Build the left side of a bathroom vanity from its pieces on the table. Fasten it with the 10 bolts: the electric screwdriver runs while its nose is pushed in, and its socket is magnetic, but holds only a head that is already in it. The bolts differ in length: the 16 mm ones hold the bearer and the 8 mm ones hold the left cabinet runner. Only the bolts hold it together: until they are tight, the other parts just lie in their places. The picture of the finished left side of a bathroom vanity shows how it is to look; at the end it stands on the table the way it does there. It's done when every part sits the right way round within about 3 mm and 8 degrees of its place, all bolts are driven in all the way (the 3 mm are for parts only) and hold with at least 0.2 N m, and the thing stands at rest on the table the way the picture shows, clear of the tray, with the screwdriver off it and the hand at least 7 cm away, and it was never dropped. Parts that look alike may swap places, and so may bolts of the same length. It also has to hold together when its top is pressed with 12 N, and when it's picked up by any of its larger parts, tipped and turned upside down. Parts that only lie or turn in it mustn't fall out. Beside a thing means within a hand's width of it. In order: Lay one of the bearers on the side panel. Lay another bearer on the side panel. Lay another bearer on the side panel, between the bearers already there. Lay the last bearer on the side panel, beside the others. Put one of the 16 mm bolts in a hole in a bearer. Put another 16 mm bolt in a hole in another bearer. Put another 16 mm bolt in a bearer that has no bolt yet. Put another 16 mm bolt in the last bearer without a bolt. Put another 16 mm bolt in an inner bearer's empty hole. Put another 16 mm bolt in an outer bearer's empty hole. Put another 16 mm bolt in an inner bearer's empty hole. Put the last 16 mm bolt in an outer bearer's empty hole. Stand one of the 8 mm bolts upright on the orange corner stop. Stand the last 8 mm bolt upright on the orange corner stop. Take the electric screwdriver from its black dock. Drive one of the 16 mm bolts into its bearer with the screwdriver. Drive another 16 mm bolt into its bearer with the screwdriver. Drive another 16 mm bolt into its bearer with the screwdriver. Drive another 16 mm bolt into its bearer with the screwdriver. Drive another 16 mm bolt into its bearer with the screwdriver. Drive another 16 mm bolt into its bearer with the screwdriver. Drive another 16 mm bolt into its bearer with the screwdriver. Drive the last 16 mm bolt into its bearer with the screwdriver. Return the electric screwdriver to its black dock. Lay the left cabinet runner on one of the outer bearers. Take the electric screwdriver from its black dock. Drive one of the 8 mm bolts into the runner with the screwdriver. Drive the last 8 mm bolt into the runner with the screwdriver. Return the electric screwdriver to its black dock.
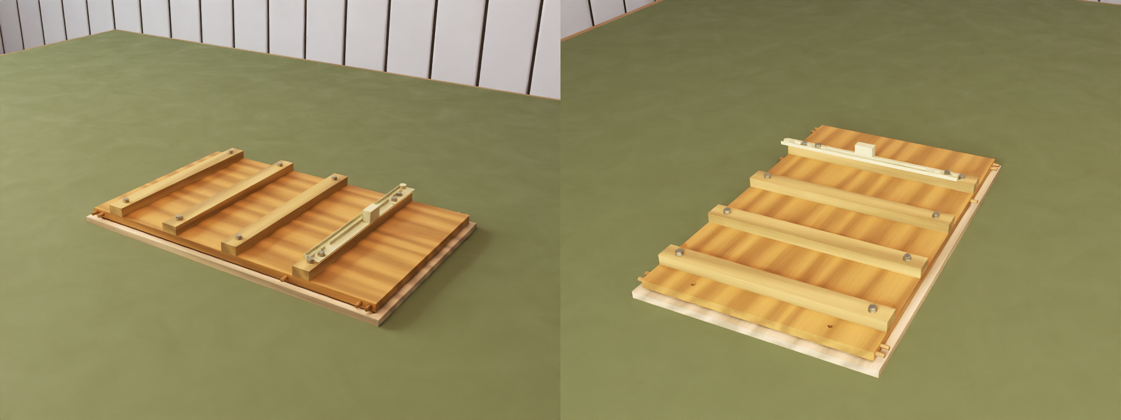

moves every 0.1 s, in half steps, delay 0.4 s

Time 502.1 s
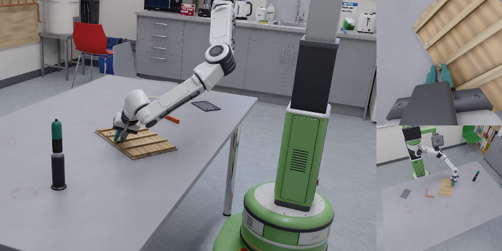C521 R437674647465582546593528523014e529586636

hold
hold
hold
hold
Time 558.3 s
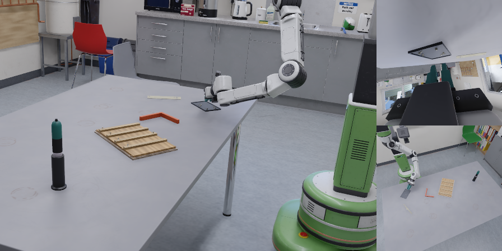C521 R532669784478554581404501473014e612610697

hold
R500500500
hold
hold
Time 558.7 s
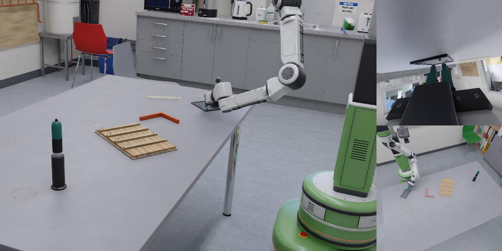C521 R533674785478554581404501473014e612611700

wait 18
R497500500
R494504500
R491506502
R493508504
R497508503
R500508500
R500506500
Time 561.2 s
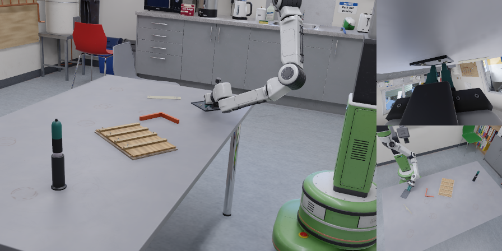C521 R532675785478554581404501473014e611612700

R498506501
hold
R500502500
R500502500
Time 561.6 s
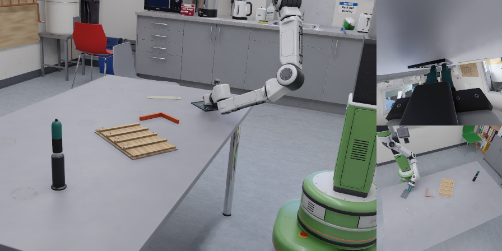C521 R531677785478554581404501473014e611613701

hold
R500500500
hold
hold
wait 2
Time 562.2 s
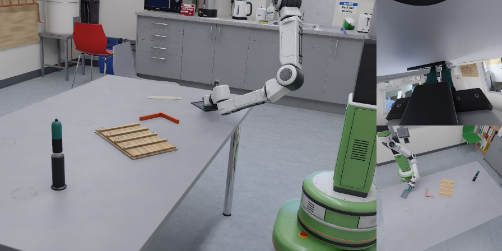C521 R531677786478554581404501473014e611613702

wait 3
R500500500500500500497
R500500500500502500496
R500500500500502500508
R501500502500500500508
R501500502500498500497
R500500500
R500500500500500500497
R500500500500502500497
